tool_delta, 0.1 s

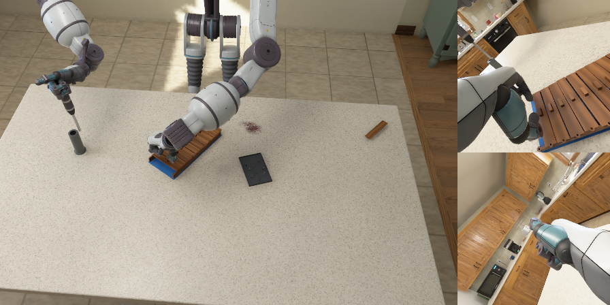R -557 1022 1069, 33 0 -95, -95 0 -33, 0, tips 71 123 96, 33 57 70, 7 45 70. L -245 1313 1050, 0 100 -1, 83 -1 -56, 17, tips 24 -32 133, 26 -84 135, 9 -55 93. Base. Camera 1376, 1 77 63, 100 -1 0

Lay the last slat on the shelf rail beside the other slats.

R500500500500499500500t500500500i500502499m501503498 L501502495500500500501t500500500i500500500m499500500 B500500500
